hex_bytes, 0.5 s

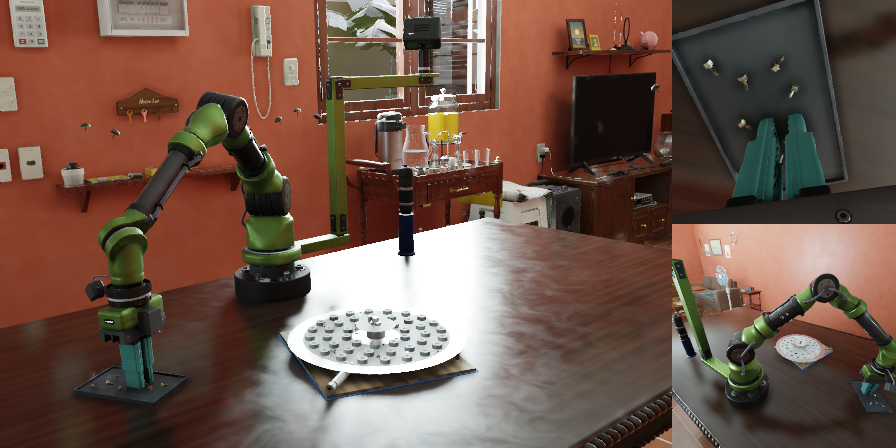R -323 452 1002, 3 100 -2, 42 1 91, 10. Camera 1228, -1 21 98, 100 3 0

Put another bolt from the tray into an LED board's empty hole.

84180A76680075D803C0E
